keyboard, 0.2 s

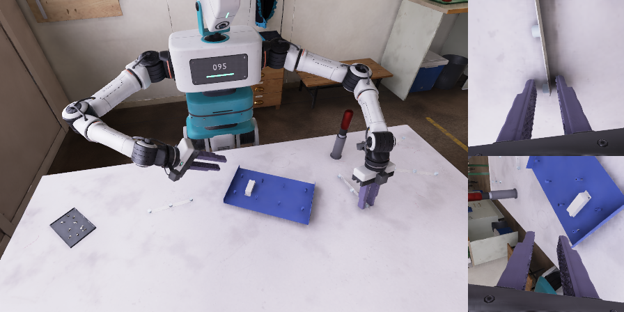R -73 619 639, 74 55 39, -57 82 -8, 32. L 448 785 582, 6 99 -16, 94 0 35, 28. Base. Camera 801, -2 68 74, 100 4 0

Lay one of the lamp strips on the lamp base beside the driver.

L> x28
